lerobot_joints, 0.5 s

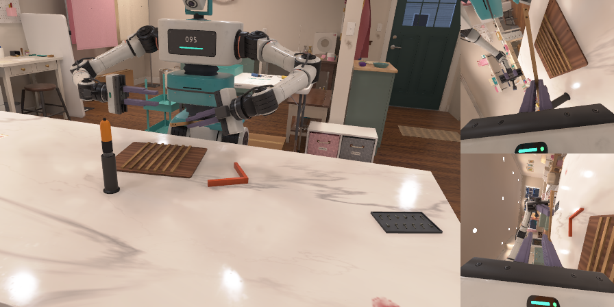R joints 48 49 -63 100 -25 46 -2, 440 -10 235, -1 100 -1, 0 -1 -100, 26. L joints 77 50 -88 68 -26 78 163, 502 152 188, -17 -91 -38, 24 34 -91, 9. Torso joints 330. Base. Camera 1454 561 495, -89 -26 -37, -30 95 4
{"right_j1.pos": 48.0, "right_j2.pos": 49.4, "right_j3.pos": -62.8, "right_j4.pos": 99.9, "right_j5.pos": -25.4, "right_j6.pos": 45.9, "right_j7.pos": -2.3, "right_grip.pos": 20, "left_j1.pos": 76.6, "left_j2.pos": 49.5, "left_j3.pos": -87.8, "left_j4.pos": 68.3, "left_j5.pos": -26.3, "left_j6.pos": 78.2, "left_j7.pos": 163.3, "left_grip.pos": 7, "t1.pos": 330.4, "forward.pos": 0.0, "left.pos": 0.0, "turn_left.pos": 0.0}

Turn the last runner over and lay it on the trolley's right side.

{"right_j1.pos": 47.6, "right_j2.pos": 49.3, "right_j3.pos": -62.5, "right_j4.pos": 100.2, "right_j5.pos": -25.1, "right_j6.pos": 45.4, "right_j7.pos": -2.6, "right_grip.pos": 20, "left_j1.pos": 65.6, "left_j2.pos": 51.7, "left_j3.pos": -83.1, "left_j4.pos": 87.8, "left_j5.pos": -7.2, "left_j6.pos": 54.6, "left_j7.pos": 164.8, "left_grip.pos": 0, "t1.pos": 329.5, "forward.pos": 0.0, "left.pos": 0.0, "turn_left.pos": 0.0}
